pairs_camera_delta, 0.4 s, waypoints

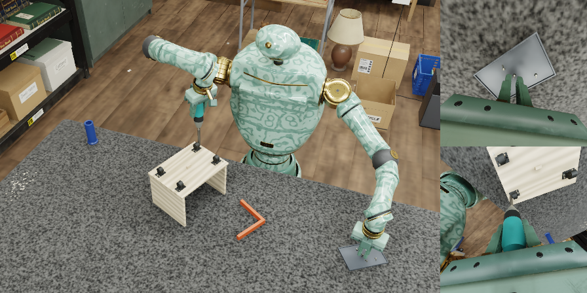R -84 -128 1630, -17 61 77, -76 42 -50, 37. L 502 375 1553, -2 75 66, 84 37 -40, 11. Base. Camera 2087, 2 -75 -66

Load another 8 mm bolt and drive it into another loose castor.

R: position x=+2 y=+2 z=+1 grip=-37 | L: position x=+4 y=+1 z=+9 rotation rx=+0.0 ry=+0.3 rz=+0.4 | base forward=+0 left=+0 turn_left=+0.0
